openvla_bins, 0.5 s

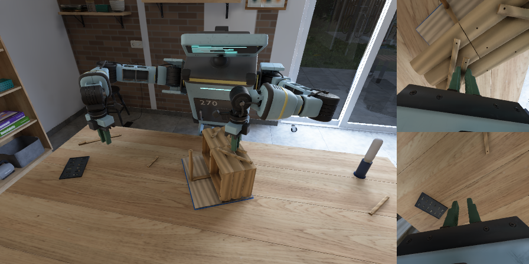R -395 35 918, 0 84 55, 87 27 -41, 21. L 147 58 852, 1 84 54, 56 -45 69, 12. Base. Camera 1468, 0 -84 -54

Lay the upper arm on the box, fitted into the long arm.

128 128 128 128 128 128 48 129 130 132 128 128 128 20 128 128 128
